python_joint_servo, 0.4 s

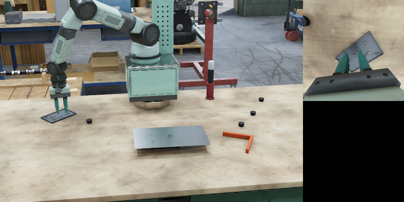R joints 56 57 -24 110 54 25 46, 116 -458 40, 0 0 -100, 23 -97 0, 30. Camera 2013 -197 838, -92 9 -38, 10 99 -2
arm.servo_j([0.977, 1.001, -0.416, 1.919, 0.941, 0.433, 0.796])
arm.gripper.move(0.030)

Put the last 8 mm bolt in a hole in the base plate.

arm.servo_j([0.998, 1.036, -0.391, 1.898, 0.959, 0.410, 0.779])
arm.gripper.move(0.010)
